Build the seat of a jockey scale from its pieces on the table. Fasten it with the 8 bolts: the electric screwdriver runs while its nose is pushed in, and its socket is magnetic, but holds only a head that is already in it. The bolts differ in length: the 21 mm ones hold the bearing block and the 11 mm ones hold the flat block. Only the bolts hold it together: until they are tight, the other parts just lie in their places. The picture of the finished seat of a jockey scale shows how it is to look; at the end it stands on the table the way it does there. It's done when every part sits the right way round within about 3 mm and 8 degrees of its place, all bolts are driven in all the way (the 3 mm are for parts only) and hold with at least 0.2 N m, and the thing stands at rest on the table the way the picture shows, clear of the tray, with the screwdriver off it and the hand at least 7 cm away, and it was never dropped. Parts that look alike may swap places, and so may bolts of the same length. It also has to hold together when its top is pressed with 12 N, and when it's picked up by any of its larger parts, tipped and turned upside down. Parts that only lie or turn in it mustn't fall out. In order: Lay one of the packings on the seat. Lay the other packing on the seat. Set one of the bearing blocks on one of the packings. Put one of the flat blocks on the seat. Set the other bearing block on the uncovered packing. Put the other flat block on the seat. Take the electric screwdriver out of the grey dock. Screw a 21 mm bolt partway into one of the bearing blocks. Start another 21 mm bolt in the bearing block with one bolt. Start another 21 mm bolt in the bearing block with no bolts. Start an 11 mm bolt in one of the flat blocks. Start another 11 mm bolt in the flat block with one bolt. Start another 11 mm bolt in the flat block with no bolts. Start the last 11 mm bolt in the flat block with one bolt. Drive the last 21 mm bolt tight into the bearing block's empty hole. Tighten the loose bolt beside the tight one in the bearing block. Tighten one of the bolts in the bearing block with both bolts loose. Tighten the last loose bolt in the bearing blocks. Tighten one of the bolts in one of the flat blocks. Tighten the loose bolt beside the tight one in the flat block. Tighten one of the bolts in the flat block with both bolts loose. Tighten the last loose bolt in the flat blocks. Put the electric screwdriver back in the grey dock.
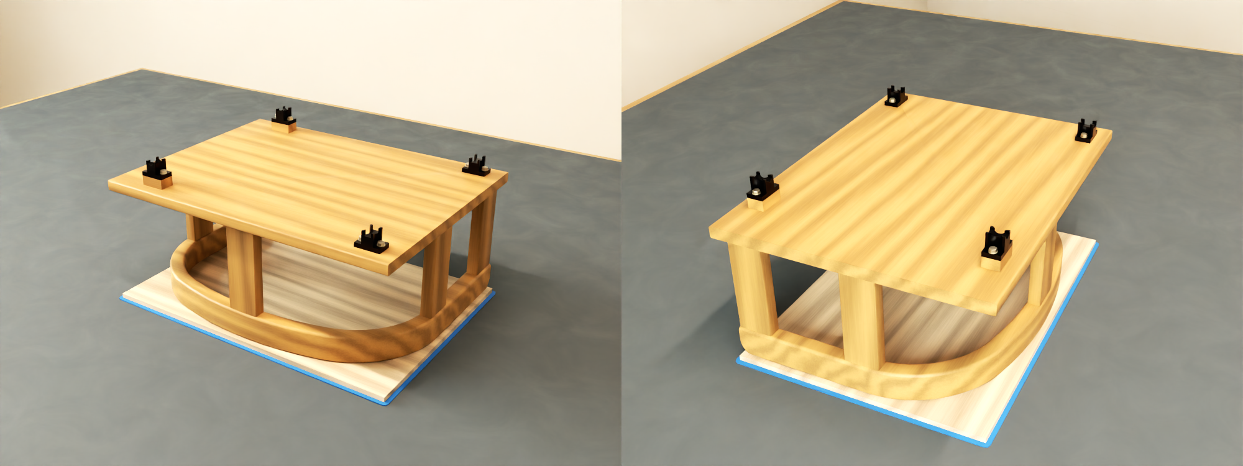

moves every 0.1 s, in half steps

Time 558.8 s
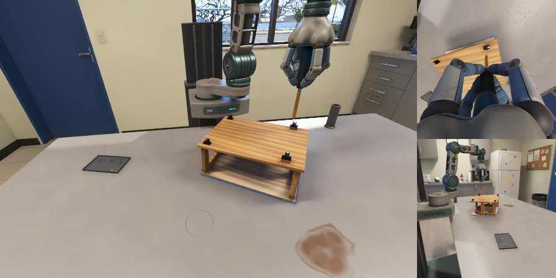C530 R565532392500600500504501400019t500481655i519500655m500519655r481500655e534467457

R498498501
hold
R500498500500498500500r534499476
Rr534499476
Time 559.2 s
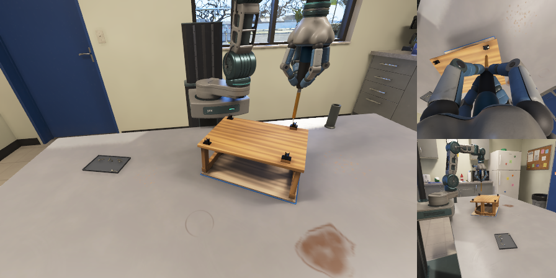C530 R564532392500600500504500400019t500481655i519500655m500519655r481500655e534467457

Rr534499476
Rr534499476
Rr534499476
Rr534499476
Rr534499476
Rr534499476
Rr534499476
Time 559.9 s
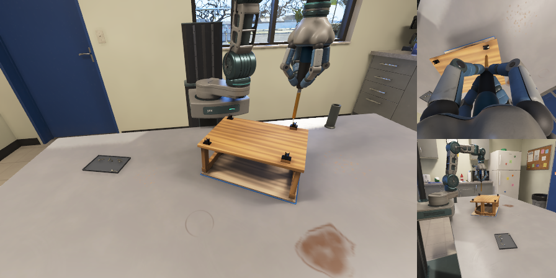C530 R564532391500600500505500400019t500481655i519500655m500519655r481500655e534467457

Rr534499476
Rr534499476
Rr534499476
Rr534499476
Rr534499476
Rr534499476
Rr534499476
Rr534499476
Rr534499476
Rr534499476
Rr534499476
Rr534499476
Rr534499476
Rr534499476
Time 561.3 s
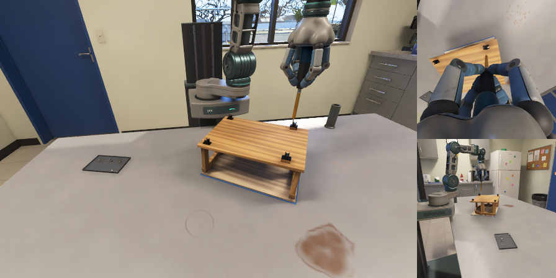C530 R564532391500600500505500400019t500481655i519500655m500519655r481500655e534467457

Rr534499476
Rr534499476
Rr534499476
Rr534499476
Rr534499476
Rr534499476
Rr534499476
Rr534499476
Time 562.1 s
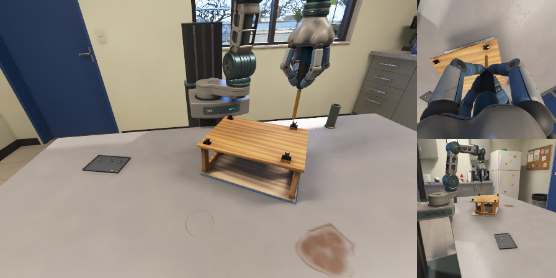C530 R564532391500600500505500400019t500481655i519500655m500519655r481500655e534467457

Rr534499476
Rr534499476
Rr534499476
Rr534499476
Rr534499476
R501498504r534499476
R503498510r534499476
R505498517r534499476
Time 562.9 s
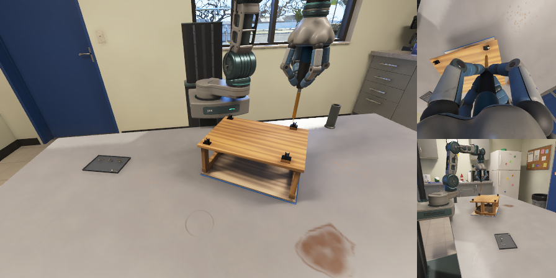C530 R565532392500600500505500400019t500481655i519500655m500519655r481500655e534467457

R506498521r534499476
R506500521r534499476
R507502517r534499476
R503506512r534499476
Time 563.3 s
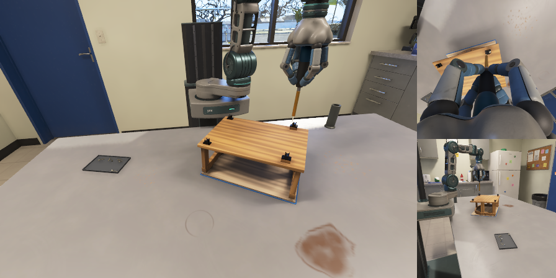C530 R566533397500600500505500400019t500481655i519500655m500519655r481500655e533466461

R502508506r534499476
R500510500r534499476
R499512498r534499476
R500510500r534499476
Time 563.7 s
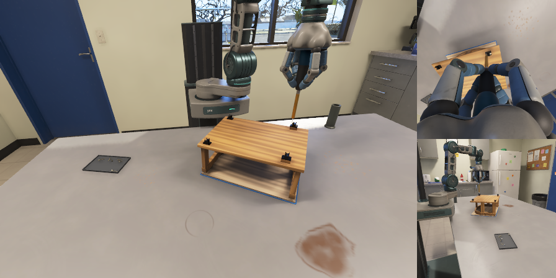C530 R566535397500600501505501400019t500481655i519500655m500519655r481500655e534466461

R500506500r534499476
R500504500r534499476
R500504500r534499476
R498504501r534499476
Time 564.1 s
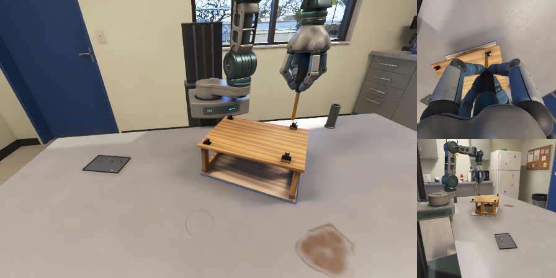C530 R566537397500600500505500400019t500481655i519500655m500519655r481500655e534466461

Rr534499476
Rr534499476
Ri468499477r534499476
Ri468499477r534499476
Rr534499476
Rr534499476
R500504500r534499476
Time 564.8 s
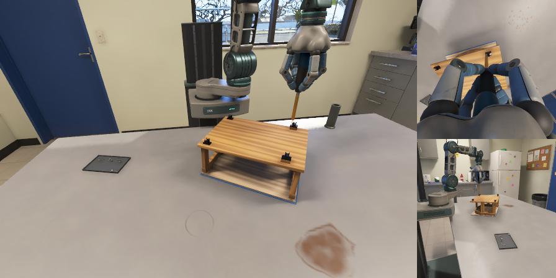C530 R566537397500600500505500400019t500481655i519500655m500519655r481500655e533466461

R500506500r534499476
Rr534499476
R499508502r534499476
Rr534499476
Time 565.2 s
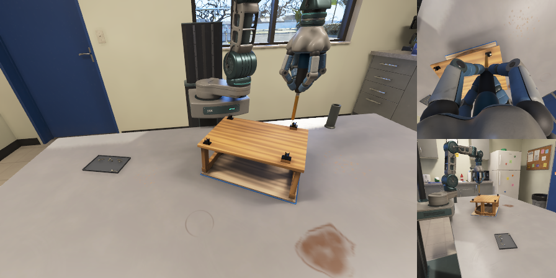C530 R566537397500600500505500400018t500481655i519500655m500519655r481500655e533466461

Rr534499476
R498506501r534499476
R498502501r534499476
R499502498r534499476
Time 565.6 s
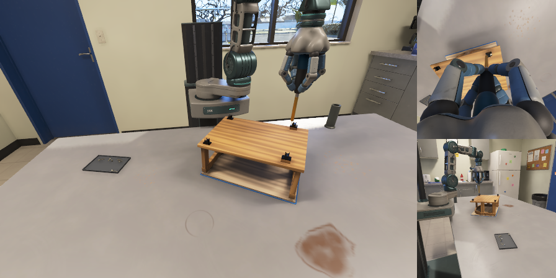C530 R566538397500600500505500400019t500481655i519500655m500519655r481500655e533466461

Rr534499476
R502502499r534499476
Rr534499476
Rr534499476
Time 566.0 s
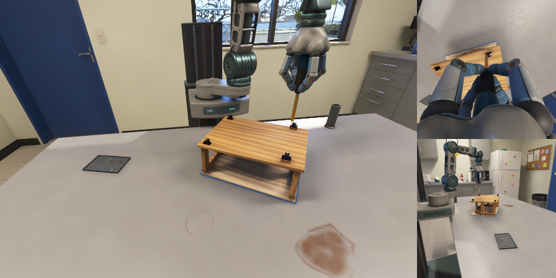C530 R566538397500600500505500400019t500481655i519500655m500519655r481500655e534466461

Rr534499476
Rr534499476
Rr534499476
Rr534499476
Rr534499476
R500500500r534499476
R500496500r534499476
R500494500r534499476
